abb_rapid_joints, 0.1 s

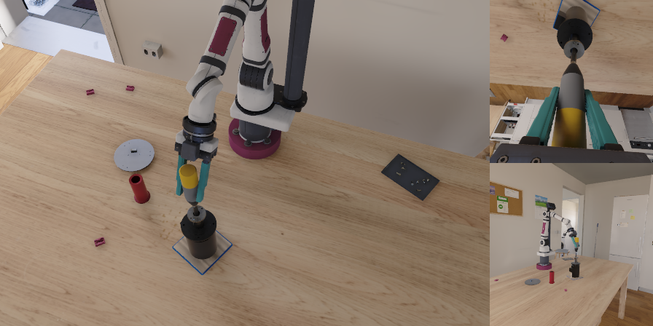R joints 1 -1 113 -11 44 -12, 419 -7 302, 50 -1 -87, 1 100 0, 37. Camera 844 283 1118, -54 -20 -82, -34 94 -1
MoveAbsJ [1.0,-0.6,112.7,-11.4,44.0,-11.8], vmax, fine, tool0;
g_MoveTo 37.4;

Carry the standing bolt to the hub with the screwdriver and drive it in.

MoveAbsJ [1.0,-0.4,113.0,-11.1,43.5,-11.7], vmax, fine, tool0;
g_MoveTo 0.0;
